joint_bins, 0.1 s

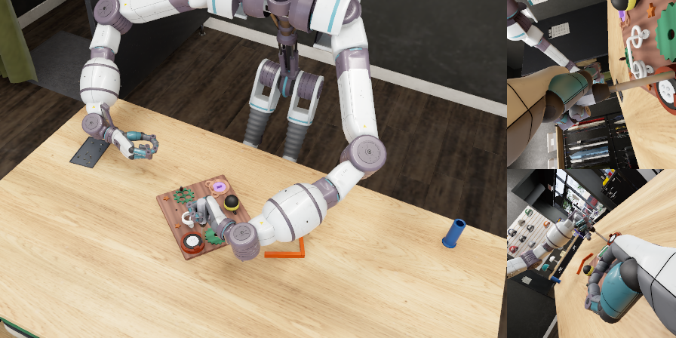R joints 47 67 -62 92 -15 62 148, 486 -257 886, -56 83 -9, 83 55 -5, 0, tips 24 50 133, 28 66 135, 9 55 84. L joints 77 32 -71 67 -32 74 9, 747 -10 923, 31 -90 -30, 92 36 -15, 0, tips 81 -119 97, 31 -42 82, 7 -45 73. Torso joints 501. Base. Camera 1550 543 2149, -64 -26 -72, -43 90 5

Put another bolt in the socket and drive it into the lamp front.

125 126 128 130 133 125 128 0 128 128 128 128 128 128 128 128 128 128 128 128 128 128 128 128 0 128 128 128 128 128 128 128 128 128 128 128 128 128
